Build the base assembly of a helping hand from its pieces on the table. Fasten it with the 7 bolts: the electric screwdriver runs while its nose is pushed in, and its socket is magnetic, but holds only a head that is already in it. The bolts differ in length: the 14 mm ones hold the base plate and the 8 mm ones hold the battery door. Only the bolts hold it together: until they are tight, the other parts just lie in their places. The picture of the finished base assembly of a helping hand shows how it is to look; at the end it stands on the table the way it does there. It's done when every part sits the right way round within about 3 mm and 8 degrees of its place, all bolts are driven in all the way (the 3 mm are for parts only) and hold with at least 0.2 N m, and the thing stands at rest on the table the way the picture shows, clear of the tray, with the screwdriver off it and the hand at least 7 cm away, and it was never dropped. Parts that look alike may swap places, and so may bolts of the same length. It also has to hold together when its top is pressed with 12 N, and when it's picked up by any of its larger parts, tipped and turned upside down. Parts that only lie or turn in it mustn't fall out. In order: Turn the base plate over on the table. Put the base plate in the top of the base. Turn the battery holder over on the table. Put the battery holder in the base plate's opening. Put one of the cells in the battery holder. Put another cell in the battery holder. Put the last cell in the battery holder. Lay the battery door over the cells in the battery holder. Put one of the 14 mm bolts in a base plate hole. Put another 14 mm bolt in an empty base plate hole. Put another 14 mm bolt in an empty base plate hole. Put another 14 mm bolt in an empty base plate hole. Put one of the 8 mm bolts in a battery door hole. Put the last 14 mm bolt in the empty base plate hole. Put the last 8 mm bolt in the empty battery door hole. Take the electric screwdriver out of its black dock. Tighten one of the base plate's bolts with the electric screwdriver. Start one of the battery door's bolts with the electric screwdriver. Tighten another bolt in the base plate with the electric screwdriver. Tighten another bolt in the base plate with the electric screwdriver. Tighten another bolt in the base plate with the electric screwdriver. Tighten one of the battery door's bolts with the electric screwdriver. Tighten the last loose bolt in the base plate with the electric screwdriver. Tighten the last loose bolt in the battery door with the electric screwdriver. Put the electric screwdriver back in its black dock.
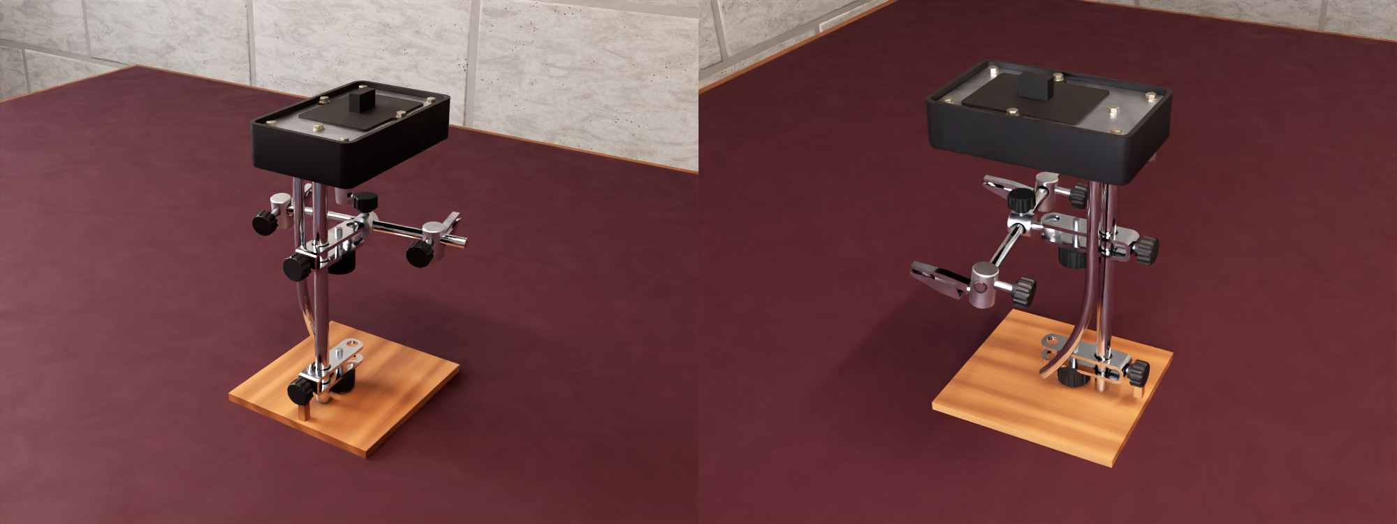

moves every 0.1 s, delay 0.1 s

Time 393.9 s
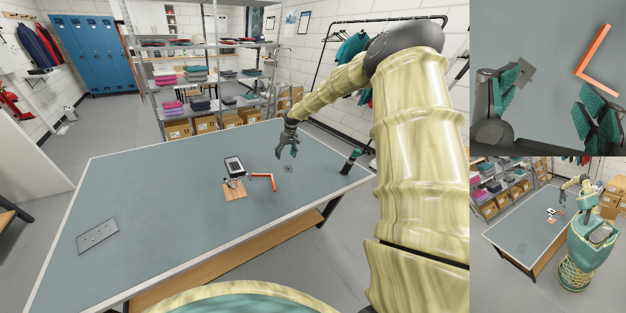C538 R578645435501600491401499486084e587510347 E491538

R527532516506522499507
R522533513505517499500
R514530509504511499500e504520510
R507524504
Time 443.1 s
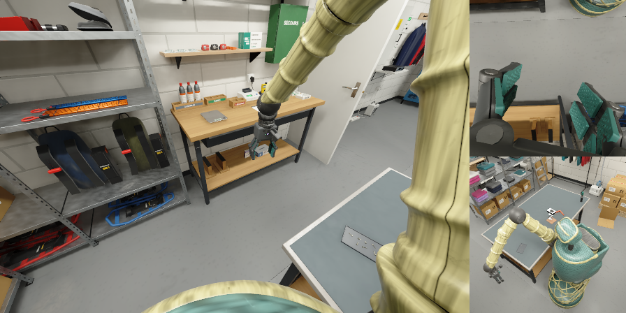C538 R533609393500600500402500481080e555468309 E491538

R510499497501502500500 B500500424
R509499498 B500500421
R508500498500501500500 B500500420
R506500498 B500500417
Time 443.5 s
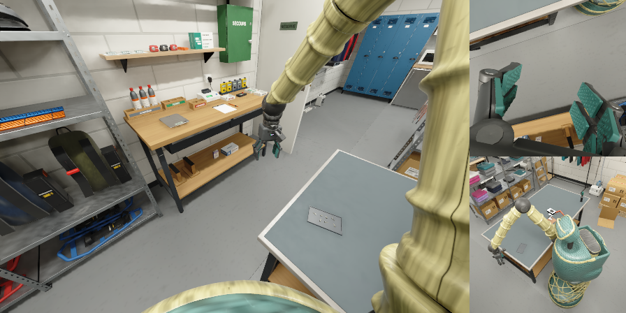C538 R537609392500600500401500483080e554467310 E491538

R505499499500501500500 B500500417
R504499499 B500500416
R502499499 B500500416
R501500499500501499500 B500500415
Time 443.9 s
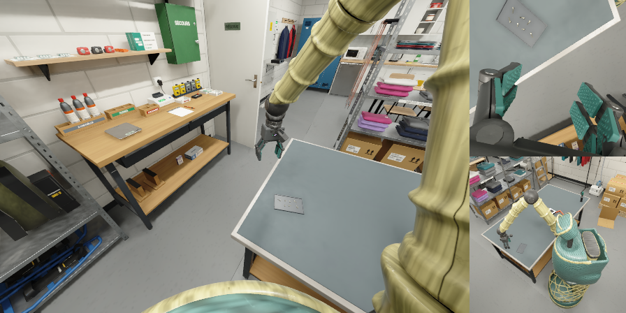C538 R539609392500600500401500484080e555467310 E491538

B500500416
R498499499 B500500418
R497499500500499500500 B500500420
R496500501 B500500421
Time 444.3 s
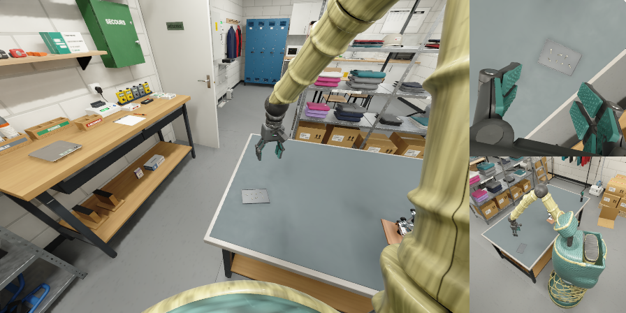C538 R539609392500600500401500485080e554467309 E491538

R494500501 B500500424
R493499501500499500500 B500500427
R492499501 B500500432
R491500501501498500500 B500500434
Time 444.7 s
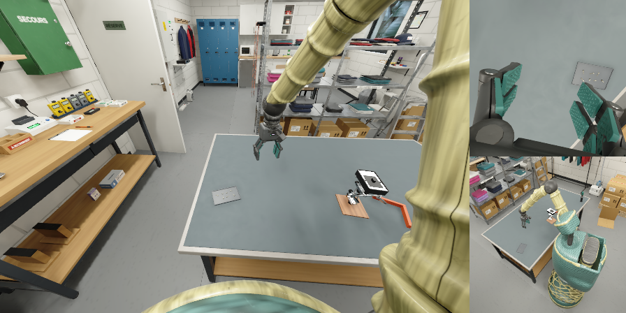C538 R536609392500600500401500483080e556467309 E491538

R490500502 B500500439
R489500502500498500500 B500500443
R487500502 B500500448
R486500501500498500500 B500500453
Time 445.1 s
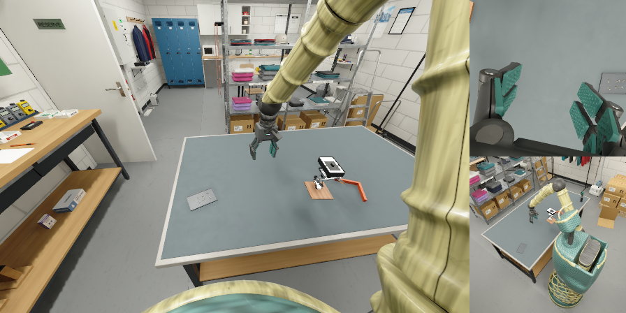C538 R532609393500600500402500481080e553468310 E491538

R486500501500497499500 B500500458
R485499502 B500500464
R483500503500498500500 B500500471
R483500502500497500500 B500500477
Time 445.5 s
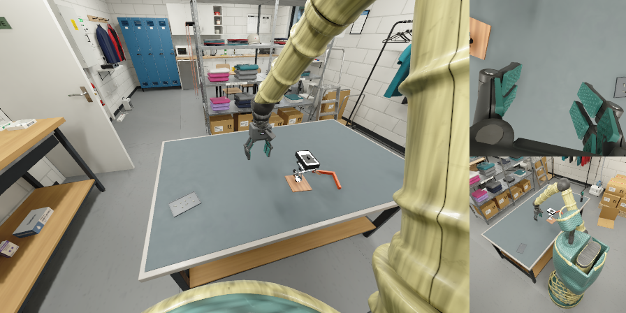C538 R526609394500600500403500478080e550468311 E491538

R484500501500497500500 B500500482
R483499501500497500500e497503503 B500500488
R482500501500497500500
R483500502500498500500
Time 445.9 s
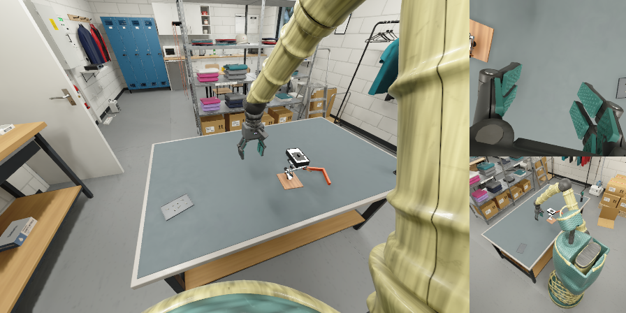C538 R518609395500600500404500472080e547470312 E491538

R485500502500498500500
R491500500
R496500499
hold
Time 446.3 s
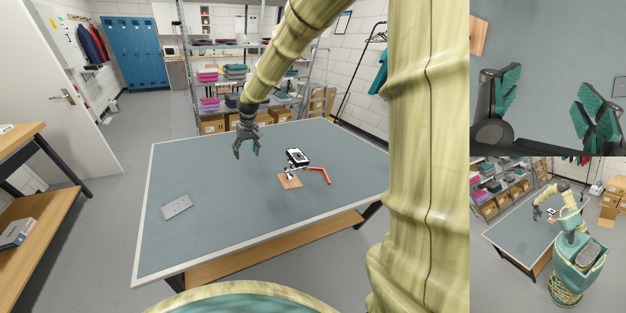C538 R514609395501600500404501471080e545470312 E491538

hold
hold
hold
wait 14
Re504501501
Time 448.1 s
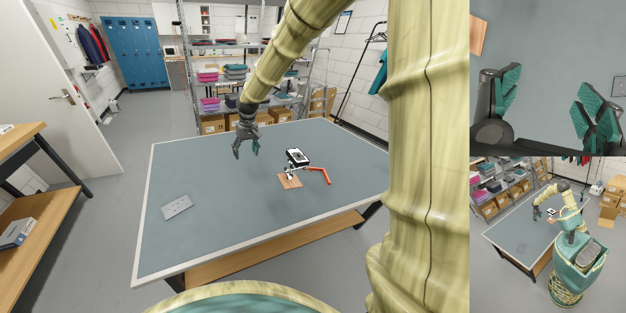C538 R513609395500600500404500471080e545470312 E491538

Re517502505
Re528504509
Re533506511
Re535508511
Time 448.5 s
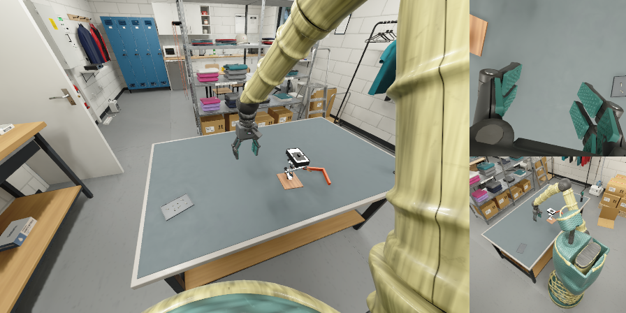C538 R513609395501600500404501471080e552471314 E491538

Re535510511
Re534512511
Re534513512
Re535515512
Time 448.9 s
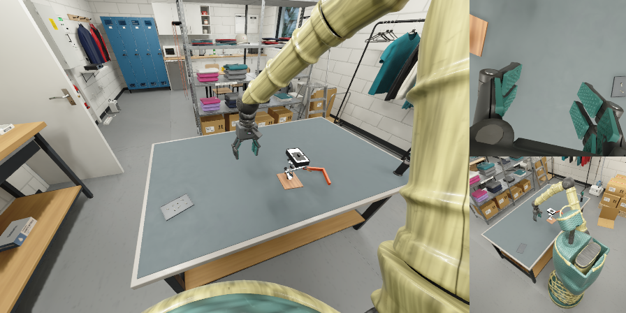C538 R513609395501600500404501471080e567475319 E491538

Re534517513
Re534519513
Re534521513
Re532523513
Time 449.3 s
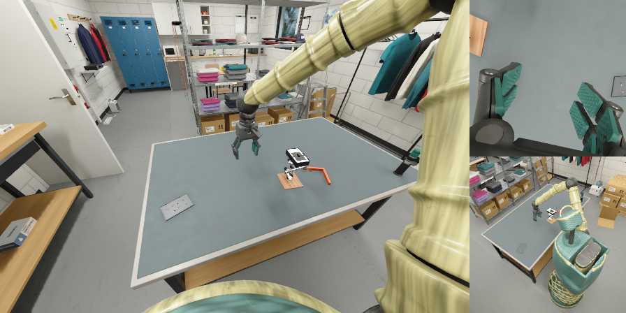C538 R513609395501600500404501471080e582482324 E491538

Re532525514
Re531526514
Re530528514
Re524525511
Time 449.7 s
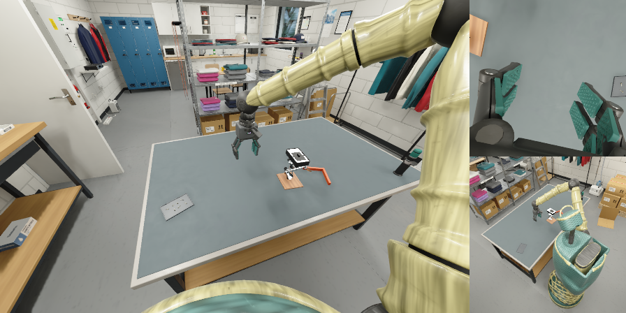C538 R513609395501600500404501471080e596493330 E491538

hold
hold
hold
hold
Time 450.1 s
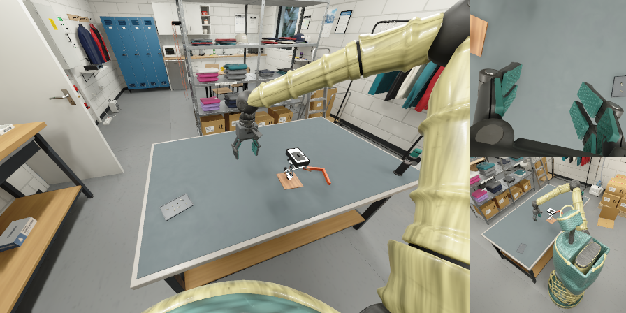C538 R513609395500600500404500471080e602499333 E491538

hold
hold
hold
hold
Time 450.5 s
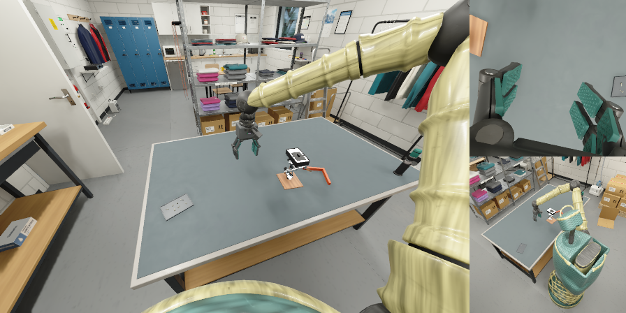C538 R513609395500600500404500471080e602499333 E491538

hold
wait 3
R499500500500500500503
R495503498500499500503
R488508496499496500490e494505508
